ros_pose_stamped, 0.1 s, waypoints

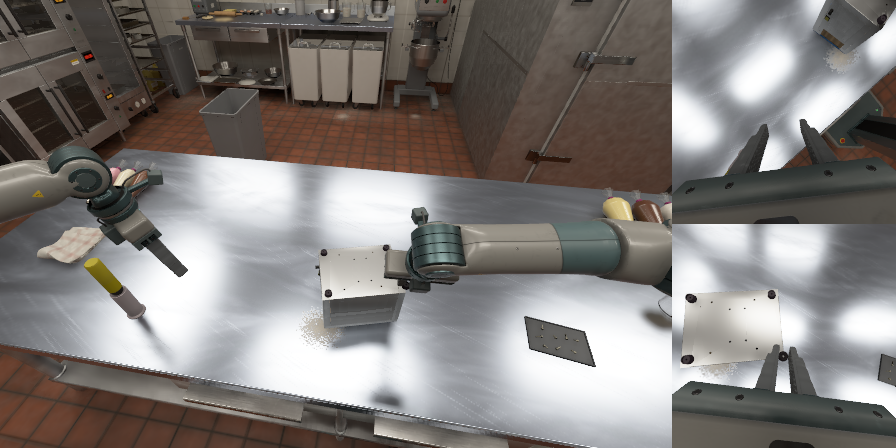R 553 -88 190, 42 1 -91, 3 -100 0, 17. L 487 442 234, 9 -16 -98, -55 -83 9, 58. Camera 137 15 751, 71 11 -69, 15 -99 0
right_pose: {position: {x: 0.5530, y: -0.0878, z: 0.1900}, orientation: {x: -0.976, y: -0.015, z: -0.217, w: 0.002}}
right_gripper: {position: 0.0174}
left_pose: {position: {x: 0.4873, y: 0.4420, z: 0.2344}, orientation: {x: 0.955, y: -0.281, z: 0.066, w: 0.066}}
left_gripper: {position: 0.0579}

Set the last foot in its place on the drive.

right_pose: {position: {x: 0.5610, y: -0.0731, z: 0.1862}, orientation: {x: -0.975, y: -0.006, z: -0.220, w: 0.000}}
right_gripper: {position: 0.0102}
left_pose: {position: {x: 0.4814, y: 0.5142, z: 0.2411}, orientation: {x: 0.981, y: -0.184, z: 0.043, w: 0.039}}
